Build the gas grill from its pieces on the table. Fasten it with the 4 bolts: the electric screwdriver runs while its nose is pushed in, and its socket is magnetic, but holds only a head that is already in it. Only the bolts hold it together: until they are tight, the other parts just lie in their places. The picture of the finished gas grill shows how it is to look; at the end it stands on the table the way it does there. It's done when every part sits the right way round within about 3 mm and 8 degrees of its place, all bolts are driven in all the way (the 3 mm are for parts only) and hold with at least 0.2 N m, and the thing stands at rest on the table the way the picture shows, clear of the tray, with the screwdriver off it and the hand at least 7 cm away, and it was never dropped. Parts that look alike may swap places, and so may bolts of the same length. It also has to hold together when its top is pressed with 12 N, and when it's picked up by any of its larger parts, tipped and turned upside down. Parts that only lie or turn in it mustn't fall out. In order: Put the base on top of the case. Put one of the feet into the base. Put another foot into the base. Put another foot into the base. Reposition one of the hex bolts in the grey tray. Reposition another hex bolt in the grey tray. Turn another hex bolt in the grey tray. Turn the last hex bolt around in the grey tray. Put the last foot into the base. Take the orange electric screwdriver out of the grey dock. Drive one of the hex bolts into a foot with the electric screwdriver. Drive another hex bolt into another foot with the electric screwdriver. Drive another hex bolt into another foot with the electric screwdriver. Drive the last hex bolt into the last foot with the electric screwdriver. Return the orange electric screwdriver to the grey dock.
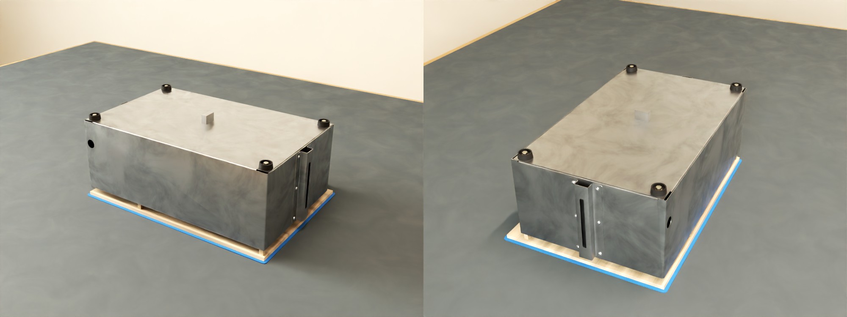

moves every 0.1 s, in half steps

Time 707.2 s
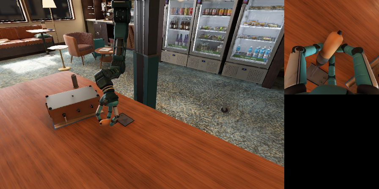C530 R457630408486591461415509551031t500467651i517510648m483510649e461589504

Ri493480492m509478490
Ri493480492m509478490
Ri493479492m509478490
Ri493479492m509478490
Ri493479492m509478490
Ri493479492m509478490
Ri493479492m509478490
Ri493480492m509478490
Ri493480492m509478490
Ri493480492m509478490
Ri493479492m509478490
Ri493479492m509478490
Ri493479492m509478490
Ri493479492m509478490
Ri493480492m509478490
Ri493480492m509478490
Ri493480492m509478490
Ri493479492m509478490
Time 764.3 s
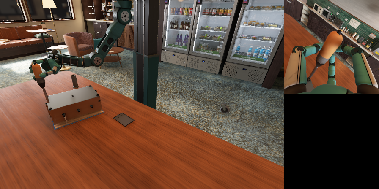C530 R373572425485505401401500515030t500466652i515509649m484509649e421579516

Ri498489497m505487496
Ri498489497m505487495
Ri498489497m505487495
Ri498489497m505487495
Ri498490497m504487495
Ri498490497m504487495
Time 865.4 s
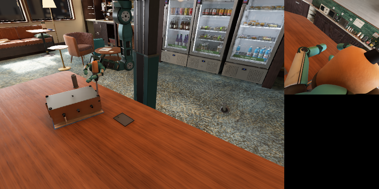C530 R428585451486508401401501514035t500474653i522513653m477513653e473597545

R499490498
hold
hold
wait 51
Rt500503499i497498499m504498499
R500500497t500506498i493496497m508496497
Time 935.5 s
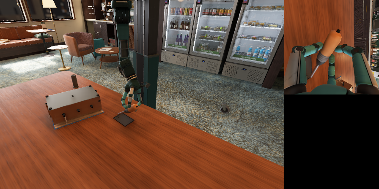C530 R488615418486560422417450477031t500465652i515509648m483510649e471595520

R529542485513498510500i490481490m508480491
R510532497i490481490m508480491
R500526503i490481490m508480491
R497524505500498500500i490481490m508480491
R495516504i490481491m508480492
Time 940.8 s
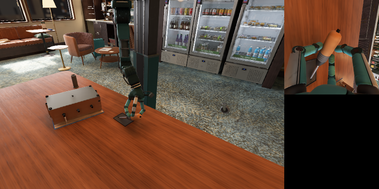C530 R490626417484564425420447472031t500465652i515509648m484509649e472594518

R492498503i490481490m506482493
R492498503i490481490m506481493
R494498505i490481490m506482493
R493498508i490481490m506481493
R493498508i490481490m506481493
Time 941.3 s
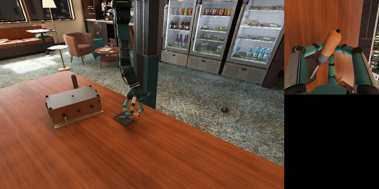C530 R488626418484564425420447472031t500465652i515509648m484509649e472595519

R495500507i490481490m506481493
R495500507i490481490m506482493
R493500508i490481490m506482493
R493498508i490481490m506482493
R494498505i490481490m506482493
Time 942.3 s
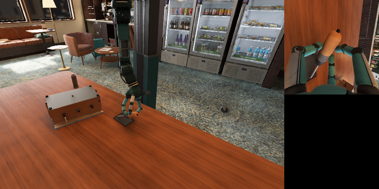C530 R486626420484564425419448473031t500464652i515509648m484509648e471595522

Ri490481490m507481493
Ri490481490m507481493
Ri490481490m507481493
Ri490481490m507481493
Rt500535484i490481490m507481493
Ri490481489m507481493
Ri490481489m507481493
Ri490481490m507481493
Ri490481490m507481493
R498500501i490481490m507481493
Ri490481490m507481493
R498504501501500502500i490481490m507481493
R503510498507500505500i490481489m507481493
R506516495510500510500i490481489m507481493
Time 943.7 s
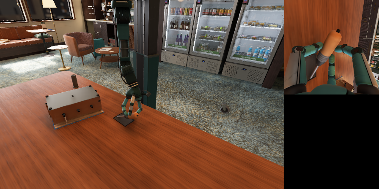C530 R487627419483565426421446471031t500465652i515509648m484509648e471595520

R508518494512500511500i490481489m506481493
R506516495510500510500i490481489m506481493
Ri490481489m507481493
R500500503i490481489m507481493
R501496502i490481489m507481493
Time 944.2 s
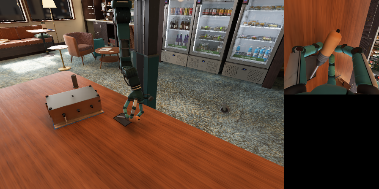C530 R488630418478568431424443468031t500465652i515509648m484509648e473594516

R502494499i490481489m507481493
R506488495i490481490m507481493
R513484490i490481490m507481493
R514484486i490481490m507481493
R513486487i490481490m507481493
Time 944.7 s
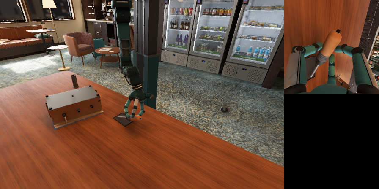C530 R490628416478569431424443468031t500465652i515509648m484509649e474593513

Ri490481490m506481493
Rt500534484i490481490m506481492
Ri490481490m506481492
Ri490481491m506481493
Ri490481490m506481492
Ri490481490m506481492
Ri490481490m506481492
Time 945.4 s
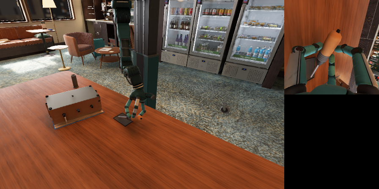C530 R491627415478568430424443468031t500464652i515509648m484509649e475592512

Ri490481490m506481493
Ri490481490m506481493
Ri490481490m506481493
Ri490481490m506481492
Ri490481490m506481492
Ri490481490m506481492
Ri490481490m506481493
Ri490481490m506481493
Ri490481490m506481493
Ri490481490m506481492
Ri490481490m506481492
Ri490481490m506481492
Ri490481490m506481492
Ri490481490m506481493
Ri490481490m506481493
Ri490481490m506481493
Ri490481490m506481492
Ri490481490m506481492
Ri490481490m506481492
Ri490481490m506481493
Ri490481490m506481493
Ri490481490m506481492
Ri490481490m506481492
Ri490481490m506481492
Ri490481490m506481493
Ri490481490m506481493
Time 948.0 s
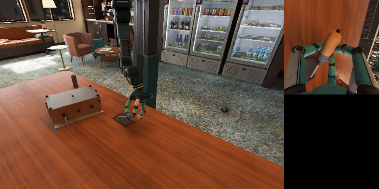C530 R491627415478568430424443468031t500464652i515509648m484509649e475592512

Ri490481490m506481492
Ri490481490m506481492
Ri490481490m506481492
Ri490481490m506481493
Ri490481490m506481493
Ri490481490m506481492
Ri490481490m506481492
Ri490481490m506481492
Ri490481490m506481493
Ri490481490m506481493
Ri490481490m506481492
Ri490481490m506481492
Ri490481490m506481492
Ri490481490m506481493
Ri490481490m506481493
Ri490481490m506481492
Ri490481490m506481492
Ri490481490m506481492
Ri490481490m506481493
Ri490481490m506481493
Ri490481490m506481492
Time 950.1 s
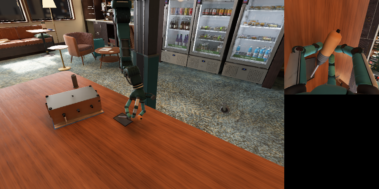C530 R491627415478568430424443468031t500464652i515509648m484509649e475592512

Ri490481490m506481492
Ri490481490m506481492
Ri490481490m506481493
Ri490481490m506481493
Ri490481490m506481492
Ri490481490m506481492
Ri490481490m506481492
Ri490481490m506481493
Ri490481490m506481493
Ri490481490m506481493
Ri490481490m506481492
Ri490481490m506481492
Ri490481490m506481492
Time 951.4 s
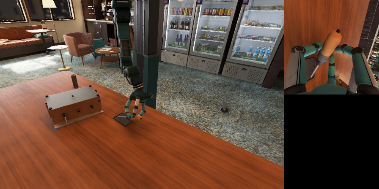C530 R491627415478568430424443468031t500464652i515509648m484509649e475592512

Ri490481490m506481493
Ri490481490m506481493
Ri490481490m506481493
Ri490481490m506481492
Ri490481490m506481492
Ri490481490m506481492
Ri490481490m506481493
Ri490481490m506481493
Ri490481490m506481493
Ri490481490m506481492
Ri490481490m506481492
Ri490481490m506481492
Ri490481490m506481493
Ri490481490m506481493
Ri490481490m506481493
Ri490481490m506481492
Ri490481490m506481492
Ri490481490m506481492
Ri490481491m506481493
Ri490481490m506481493
Ri490481490m506481493
Ri490481490m506481492
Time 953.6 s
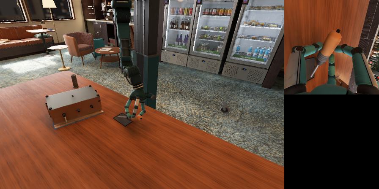C530 R491627415478568430424443468031t500464652i515509648m484509649e475592512

Ri490481491m506481493
Ri490481491m506481493
Ri490481491m506481493
Ri490481490m506481492
Ri491482490m506481492
Ri491482491m506481493
Ri491482491m506481493
Ri490481491m506481493
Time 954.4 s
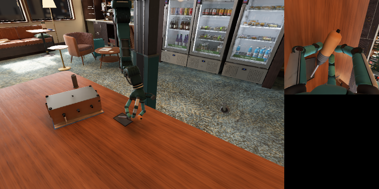C530 R491627415478568430424443468031t500464652i515509648m484509649e475592512

Ri490481491m506481493
Ri490481491m506481493
Ri491482490m506481493
Ri491482491m506481493
Ri491482491m506481493
Ri491482491m506481493
Ri491482491m506481493
Ri491482491m506481493
Ri491482491m506481493
Ri491482491m506481493
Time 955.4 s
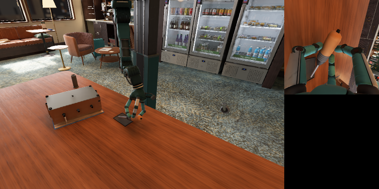C530 R491627415478568430424443468031t500464652i515509648m484509649e475592512

Ri491482491m506481493
Ri491482491m506481493
Ri491482491m506481493
Ri491482491m506481493
Ri491482491m506481493
Ri491482491m506481493
Ri491482491m506481493
Ri491482491m506481493
Ri491482491m506481493
Ri491482491m506481493
Ri491482491m506481493
Ri491482491m506481493
Ri491482491m506481493
Ri491482491m506481493
Ri491482491m506481493
Ri491482491m506481493
Ri491482491m506481493
Ri491482491m506481493
Ri491482491m506481493
Ri491482491m506481493
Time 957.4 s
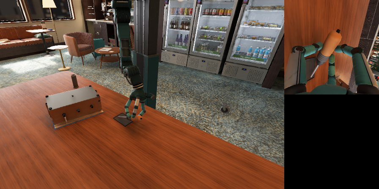C530 R491627415478568430424443468031t500464652i515509648m484509649e475592512

Ri491482491m506481493
Ri491482491m506481493
Ri491482491m506481493
R500490500i491482491m506481493
R498480501i491482491m506481493
R490466503498504501500i491482491m506481493
R475454504494508499500i491482491m506481493
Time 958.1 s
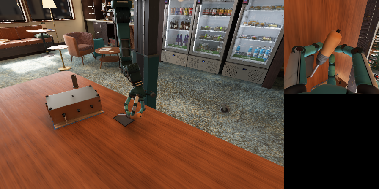C530 R489621416477568430424443470031t500464652i515509648m484509649e475592512

R456446509490510497500i491482491m506481493
R437442511485514497500i491482491m506481493
R427438512481518495500i491482491m506481493
R426438513478520495500i491482491m506481493
R426438513478518495500i491482491m506481493
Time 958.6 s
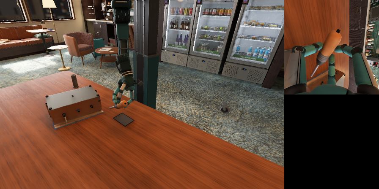C530 R471605418469557424418444492031t500464652i515509648m484509649e470594517

R425438511477518493500i491482491m506481493
R423438510477516493500i491482491m506481493
R422442511477516493500i491482491m506481493
R422442511477516493500i491482491m506481493
R422446514478516495500i491482491m506481493
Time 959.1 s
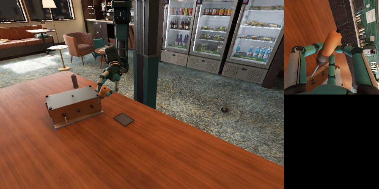C530 R449588421461542418414451516031t500464652i515509648m484509649e465595522

R420448515478516495500i491482491m506481493
R418452516479516496500i491482491m506481493
R415458522481518495500i491482491m506481493
R413464526482518497500i491482491m506481493
R414468530482520497500i491482491m506481493
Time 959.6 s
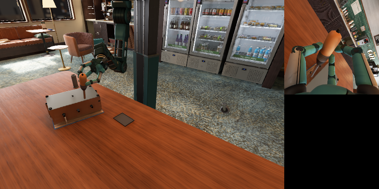C530 R425577426449529419417460538031t500464652i515509648m484509649e461596525

R415474534485520497500i491482491m506481493
R416480539485520497500i491482491m506481493
R416486542485520497500i491482491m506481493
R414490543485522497500i491482491m506481493
R412492544485522497500i491482491m506481493
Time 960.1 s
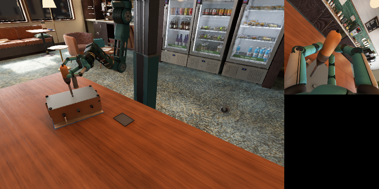C530 R401572437435520426425470559031t500465652i515509648m484509649e458596530

R412494544485520497500i491482491m506481493
R414496546483520498500i491482491m506481493
R414496546482520497500i491482491m506481493
R414498543482518497500i491482491m506481493
R414496543480518498500i491482491m506481493
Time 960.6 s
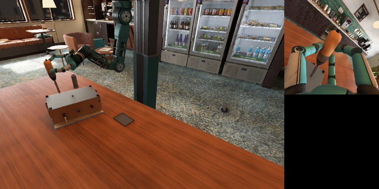C530 R376571449424511436435484575031t500465652i515509648m484509649e455596532

R414496543479518496500i491482491m506481493
R416498542478516497500i491482491m506481493
R418502542478516497500i491482491m506481493
R432510536482514497500i491482491m506481493
R454518526489510499500i491482491m506481493
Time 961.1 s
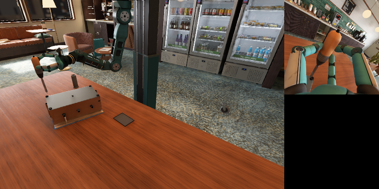C530 R354573460416502446446501584031t500465652i515509648m484509649e449595532

R476522514493506501500i491482491m506481493
R492522503i491482491m506481493
R502514499i491482491m506482493
R503504500i491482491m506482493
Ri491482491m506482493
Ri491482491m506482493
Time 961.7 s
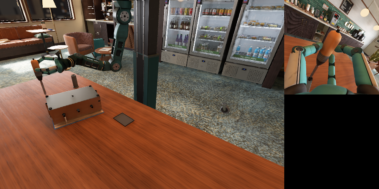C530 R352577461415501448448503585031t500465652i515509648m484509649e450595533

Ri491482491m506482493
Ri491482491m506482493
Ri491482491m506482493
Ri491482491m506482493
Ri491482491m506482493
Ri491482491m506482493
Ri491482491m506482493
Ri491482491m506482493
Ri491482491m505482493
Ri491482491m505482493
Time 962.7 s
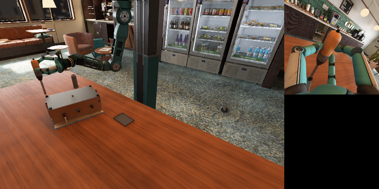C530 R352577461415501448448503585031t500465652i515509648m484509649e450595533

Ri491482491m505482493
Ri491482491m505482493
Ri491482491m506482493
Ri491482491m506481493
Ri491482490m506481493
Ri491482490m506481493
Ri491482491m506481493
Ri491482491m506481493
Ri491482491m506481493
Ri491482491m506481493
Ri491482491m506481493
Ri491482491m506481493
Ri491482491m506481493
Ri491482491m506481493
Ri491482491m506481493
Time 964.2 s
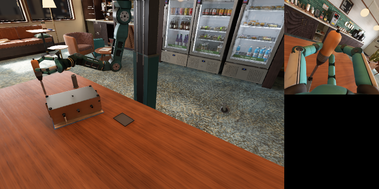C530 R352577461415501448448503585031t500465652i515509648m484509649e450595533

Ri491482491m506481493
Ri491482491m506481493
Ri491482491m506481493
Ri491482491m506481493
Ri491482491m506481493
Ri491482491m506481493
Ri491482491m506481493
Ri491482491m506481493
Ri491482491m506481493
Ri491482491m506481493
Ri491482491m506481493
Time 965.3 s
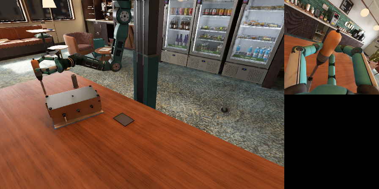C530 R352577461415501448448503585031t500465652i515509648m484509649e450595533

Ri491482491m506481493
Ri491482491m506481493
Ri491482491m505481493
Ri491482491m505481493
Ri491482491m506481493
Ri491482491m506481493
Ri491482491m506481493
Ri491482491m506481493
Ri491482491m506481493
Ri491482491m505481493
Ri491482491m505481493
Ri491482491m505481493
Ri491482491m506481493
Ri491482491m506481493
Ri491482491m506481493
Ri491482491m505481493
Ri491482491m505481493
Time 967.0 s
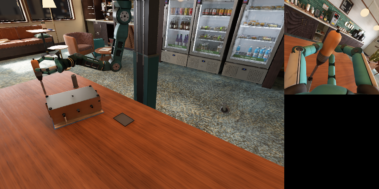C530 R352577461415501448448503585031t500465652i515509648m484509649e450595533

Ri491482491m505481493
Ri491482491m505481493
Ri491482491m505481493
Ri490482491m505481493
Ri490482491m505481493
Ri490482491m505481493
Ri491482490m505481493
Ri491482490m505481493
Ri491482490m505482493
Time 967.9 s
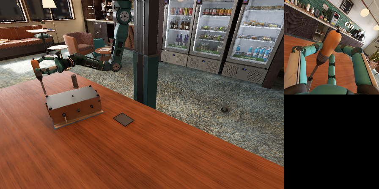C530 R352577461415501448448503585031t500465652i515509648m484509649e450595533

Ri491482491m505481493
R501500502i491482491m505481493
R504502502i490482491m506481493
R505504503i490482490m506481493
R502502503i490482490m505481493
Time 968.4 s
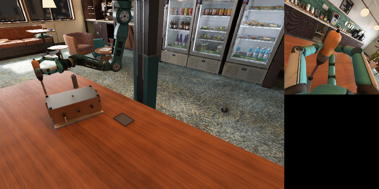C530 R353577461415501448448503585031t500465652i515509648m484509649e450595533

R501502502i490482490m505481493
Ri491482490m505481493
Ri491482490m505481493
Ri491482490m505481493
Ri490482491m506481493
Rt500535484i490482491m506481493
Ri490482491m506481493
Ri490482490m505481493
Rt500534484i490482490m505481493
Ri491482490m505482493
Ri491482490m505482493
Ri491482490m505482493
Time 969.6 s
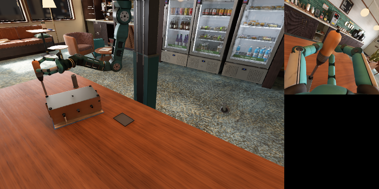C530 R353578461415501448448503585031t500465652i515509648m484509649e451596534

Ri491482491m505481493
Ri490482490m506481493
Rt500535484i490481490m506481493
Ri490481490m506481493
Ri490481490m506481493
Ri490482491m506481493
Ri490482491m506481493
Ri490482491m506481493
Ri490482490m505481493
Rt500534484i491482490m505481493
Ri491482490m505482493
Ri491482490m505482493
Ri491482490m505481493
Ri490482490m506481493
Rt500535484i490481490m506481493
Ri490481490m506481493
Ri490481490m506481493
Ri490481490m506481493
Ri490482491m506481493
Ri490482491m506481493
Ri490482491m506481493
Ri490482490m505481493
Rt500534484i490482490m505481493
Ri491482490m505482493
Ri491482490m505482493
Ri491482490m505482493
Ri490482490m505481493
Rt500535484i490481490m506481493
Ri490481490m506481493
Ri490481490m506481493
Ri490481490m506481493
Ri490482490m506481493
R500500503i490482491m506481494
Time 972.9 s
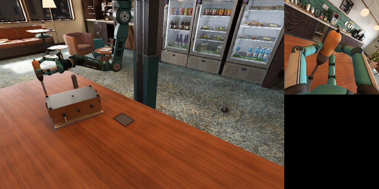C530 R353578461415501448448503585031t500465652i515509648m484509649e451596534

R500502503i490482491m505481494
Ri490482491m505481493
R500500500t500534484i491482491m505482493
Ri491482491m505482493
Ri491482491m505482494
R501500502t500534485i491482491m505482494
R501502502i491482491m505482494
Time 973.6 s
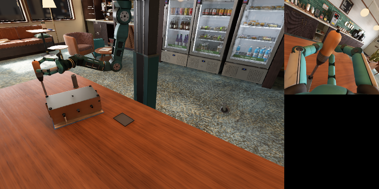C530 R353578462415501448448503585031t500465652i515509648m484509649e451596534

R501504502i491482491m505482493
R500498500i491482491m505482493
Ri491482491m505482494
Ri491482491m505482493
Ri491482491m505482493
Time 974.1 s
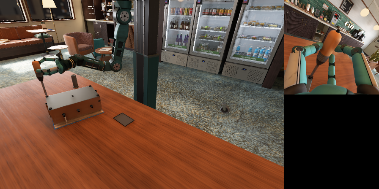C530 R353578462415501448448503585031t500465652i515509648m484509649e451596534

Ri491482491m505482493
Ri491482491m505482494
Ri491482491m505482494
Ri491482491m505482493
Ri491482491m505482493
Rt500533485i491482491m505482493
Ri491482491m505482493
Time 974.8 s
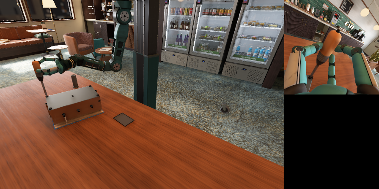C530 R353578462415501448448503585031t500465652i515509648m484509649e451596534

Ri491482491m505482493
Ri491482491m505482493
Ri491482491m505482493
Ri491482491m505482493
Ri491482491m505482493
Ri491482491m505482493
Ri491482491m505482493
Ri491482491m505482493
Ri491482491m505482493
Ri491482491m505482493
Ri491482491m505482493
Ri491482491m505482493
Ri491482491m505482493
Ri491482491m505482493
Ri491482491m505482493
Ri491482491m505482493
Ri491482491m505482493
Ri491482491m505482493
Ri491482491m505482493
Ri491482491m505482493
Ri491482491m505482493
Ri491482491m505482493
Ri491482491m505482493
Ri491482491m505482493
Ri491482491m505482493
Ri491482491m505482493
Ri491482491m505482493
Ri491482491m505482493
Ri491482491m505482493
Ri491482491m505482493
Ri491482491m505482493
Ri491482491m505482493
Ri491482491m505482493
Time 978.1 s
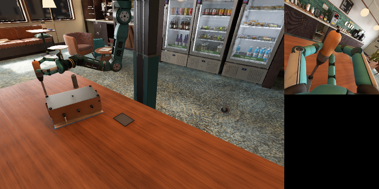C530 R353578462415501448448503585031t500465652i515509648m484509649e451596534

Ri491482491m505482493
R500496500i491482491m505482493
R500494500i491482491m505482493
Ri491482491m505482494
R501498502i491482491m505482494
Ri491482491m505482494
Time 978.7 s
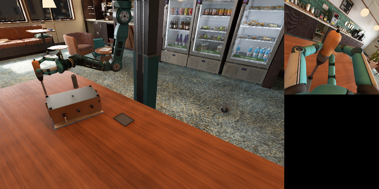C530 R353578462415501448448503585031t500465652i515509648m484509649e450595534

Ri491482491m505482493
Ri491482491m505482493
Ri491482491m505482493
Ri491482491m505482494
Ri491482491m505482494
Ri491482491m505482494
Ri491482491m505482493
Ri491482491m505482493
Ri491482491m505482493
Ri491482491m505482494
Ri491482491m505482494
Ri491482491m505482494
Ri491482491m505482494
Ri491482491m505482493
Ri491482491m505482493
Ri491482491m505482494
Ri491482491m505482494
Ri491482491m505482494
Ri491482491m505482493
Ri491482491m505482493
Ri491482491m505482494
Ri491482491m505482494
Ri491482491m505482494
Ri491482491m505482494
Ri491482491m505482493
Ri491482491m505482493
Ri491482491m505482494
Ri491482491m505482494
Ri491482491m505482494
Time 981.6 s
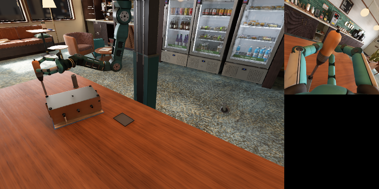C530 R353578462415501448448503585031t500465652i515509648m484509649e451596534

Ri491482491m505482494
Ri491482491m505482494
Ri491482491m505482493
Ri491482491m505482493
Ri491482491m505482494
Ri491482491m505482494
Ri491482491m505482494
Ri491482491m505482494
Ri491482491m505482494
Ri491482491m505482493
Ri491482491m505482493
Ri491482491m505482494
Ri491482491m505482494
Ri491482491m505482494
Ri491482491m505482494
Ri491482491m505482494
Ri491482491m505482494
Ri491482491m505482493
Ri491482491m505482493
R502498499i491482491m505482494
Ri491482491m505482494
R502500499i491482491m505482494
Ri491482491m505482494
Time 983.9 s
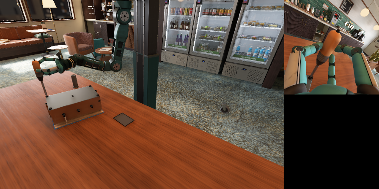C530 R353578462415501448448503585031t500465652i515509648m484509649e451596534

R501502502i491482491m505482494
Ri491482491m505482494
R501500502i491482491m505482493
Ri491482491m505482493
R503500500i491482491m505482494
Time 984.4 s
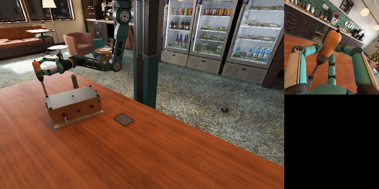C530 R353579462415501448448503585031t500465652i515509648m484509649e451596534

Ri491482491m505482494
R503502500i491482491m505482494
Ri491482491m505482494
Ri491482491m505482493
R500500500i491482491m505482493
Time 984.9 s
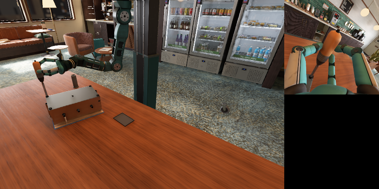C530 R353579462415501448448503585031t500465652i515509648m484509649e451596534

R500502500i491482491m505482493
Ri491482491m505482494
R503500500i491482491m505482494
R503500500i491482491m505482494
Ri491482491m505482494
R500500500i491482491m505482493
